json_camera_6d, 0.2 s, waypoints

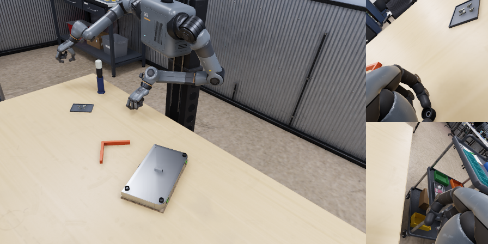R -722 -372 1661, -9 81 57, -90 18 -39, 15, tips 17 25 107, 26 68 109, 6 43 75, -13 41 67. L -270 -74 1515, -11 81 57, 67 -36 65, 6, tips 17 -30 107, 25 -59 108, 6 -44 70, -13 -40 62. Base. Camera 848, 9 -81 -57
{"right": {"position": [-0.722, -0.372, 1.661], "rotation": [0.419, 0.554, -0.719, -0.904, 0.176, -0.390], "gripper": 0.015, "thumb": [0.017, 0.025, 0.107], "index": [0.026, 0.068, 0.109], "middle": [0.006, 0.043, 0.075], "ring": [-0.013, 0.041, 0.067]}, "left": {"position": [-0.270, -0.074, 1.515], "rotation": [-0.737, -0.451, 0.504, 0.667, -0.365, 0.649], "gripper": 0.006, "thumb": [0.017, -0.030, 0.107], "index": [0.025, -0.059, 0.108], "middle": [0.006, -0.044, 0.070], "ring": [-0.013, -0.040, 0.062]}, "base": [0.000, 0.000, 0.000]}

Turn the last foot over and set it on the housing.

{"right": {"position": [-0.722, -0.372, 1.661], "rotation": [0.419, 0.555, -0.719, -0.904, 0.176, -0.390], "gripper": 0.015, "thumb": [0.017, 0.024, 0.107], "index": [0.026, 0.068, 0.109], "middle": [0.006, 0.043, 0.075], "ring": [-0.013, 0.041, 0.067]}, "left": {"position": [-0.269, -0.079, 1.512], "rotation": [-0.738, -0.450, 0.504, 0.667, -0.366, 0.650], "gripper": 0.000, "thumb": [0.017, -0.033, 0.106], "index": [0.025, -0.056, 0.107], "middle": [0.006, -0.044, 0.067], "ring": [-0.013, -0.040, 0.060]}, "base": [0.000, 0.000, 0.000]}
